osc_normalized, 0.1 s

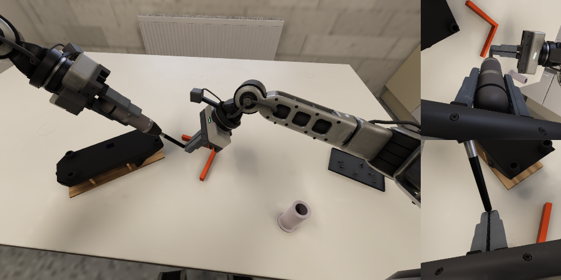R 420 15 102, 0 67 -74, 100 0 0, 2. L 420 133 227, 0 -64 -77, -18 -75 63, 35. Base. Head -6 50. Camera 117 -8 489, 64 -7 -77, -10 -99 0

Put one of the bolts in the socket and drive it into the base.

[0.000, 0.000, 0.000, 0.000, 0.000, 0.000, 1.00, 0.000, -0.002, 0.004, -0.002, -0.088, -0.090, 0.54, 0.000, 0.000, 0.000, 0.000, 0.000]
